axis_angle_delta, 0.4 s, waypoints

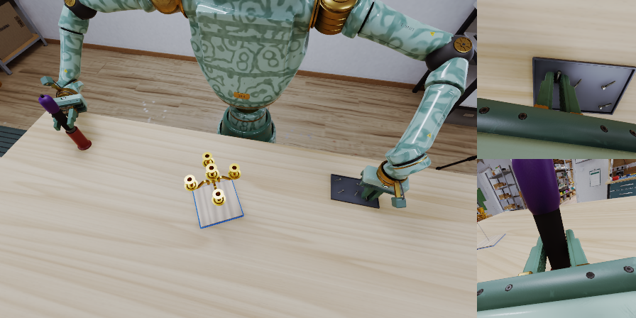R 433 -538 126, 87 49 1, 49 -87 0, 29. L 421 469 15, 0 0 -100, -13 -99 0, 11. Base. Camera 827 130 690, -56 -12 -82, -21 98 0

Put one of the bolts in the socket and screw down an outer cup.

right position: 0.0 0.0 -0.1; rotation: -0.80 -0.47 -0.38 0.1; gripper: 0.1
left position: 0.1 -0.1 0.0; rotation: 0.77 -0.61 -0.20 0.1; gripper: 0.7
base: 0.0 0.0 0.0
